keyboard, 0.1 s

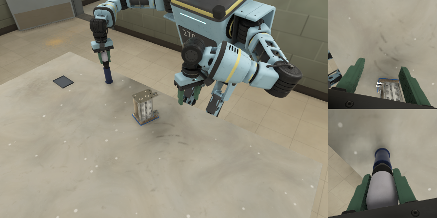R -342 701 1186, 0 100 -1, -88 0 -47, 36. L 97 581 694, -1 100 1, -89 0 -45, 60. Base. Camera 853, 0 67 74, 100 0 0

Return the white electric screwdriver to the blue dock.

R> f2 x10
